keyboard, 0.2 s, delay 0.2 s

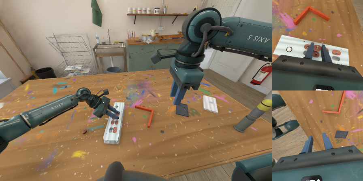R 138 221 257, -1 100 1, 2 -1 100, 33. L -114 445 361, 71 70 -2, -2 -1 -100, 25. Base. Camera 1264, 0 60 80, 100 0 0

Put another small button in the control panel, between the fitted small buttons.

L> d1 r3 j2 x25
